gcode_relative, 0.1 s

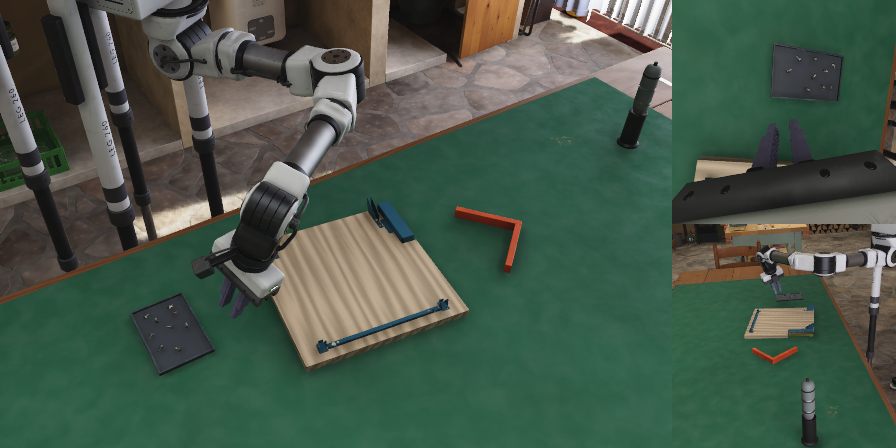R 604 -393 83, -32 -11 -94, -93 23 29, 17. Base. Camera 1080 -940 896, -34 66 -67, 89 46 0

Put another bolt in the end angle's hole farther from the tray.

G91 G1 X-4.7 Y-1.7 Z0.7 A-3.4 B2.2 C-5.4 S16.6
